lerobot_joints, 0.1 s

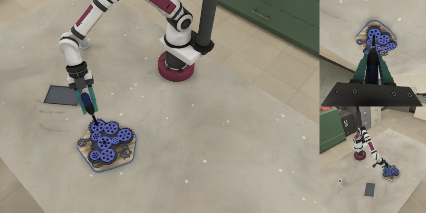R joints 14 35 92 20 61 -111, 477 -5 162, 22 43 -88, -85 52 4, 30. Camera 731 574 1024, -42 -39 -82, -68 73 0
{"j1.pos": 14.5, "j2.pos": 34.8, "j3.pos": 92.2, "j4.pos": 19.8, "j5.pos": 61.3, "j6.pos": -111.3, "grip.pos": 37}

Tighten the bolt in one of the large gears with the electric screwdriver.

{"j1.pos": 14.3, "j2.pos": 35.1, "j3.pos": 92.6, "j4.pos": 20.2, "j5.pos": 60.5, "j6.pos": -111.3, "grip.pos": 24}
